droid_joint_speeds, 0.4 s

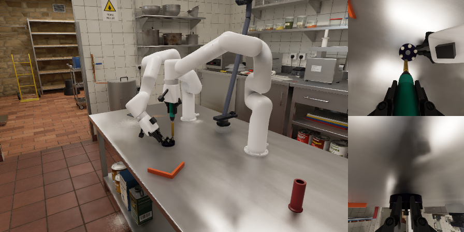R joints 2 32 17 115 38 57 43, 455 -66 35, -42 54 -73, -79 -61 0, 16. L joints 25 3 23 116 -1 61 69, 385 -24 211, 0 0 -100, 35 -94 0, 33. Camera 1022 1076 584, -48 -82 -31, -86 51 -2

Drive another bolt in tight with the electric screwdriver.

[0.00, 0.00, 0.00, 0.00, 0.00, 0.00, 0.00, 1.00, 0.00, 0.01, 0.00, 0.02, 0.00, -0.02, 0.00, 1.00]
